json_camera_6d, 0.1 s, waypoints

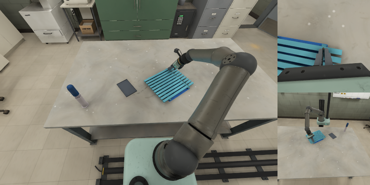R 263 -207 918, -40 19 90, 66 -62 43, 5. Base. Camera 671, 0 -57 -82
{"arm": {"position": [0.263, -0.207, 0.918], "rotation": [-0.635, -0.762, -0.122, 0.659, -0.618, 0.429], "gripper": 0.005}, "base": [0.000, 0.000, 0.000]}

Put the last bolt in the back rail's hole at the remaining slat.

{"arm": {"position": [0.263, -0.208, 0.918], "rotation": [-0.641, -0.758, -0.118, 0.652, -0.620, 0.437], "gripper": 0.000}, "base": [0.000, 0.000, 0.000]}
